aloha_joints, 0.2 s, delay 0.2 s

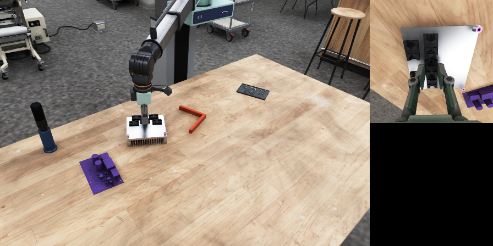R joints 54 82 224 224 1 -82 65, 581 -730 67, 1 -1 -100, 87 -49 2, 24. Torso joints 685. Base. Camera 1339 -1187 723, -59 52 -61, 64 77 4
[0.945, 1.437, 0.224, 0.224, 0.011, -1.424, 1.142, 0.25, 0.685, 0.000, 0.000, 0.000]

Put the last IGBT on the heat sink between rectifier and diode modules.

[0.943, 1.427, 0.225, 0.224, 0.011, -1.413, 1.153, 0.14, 0.685, 0.000, 0.000, 0.000]
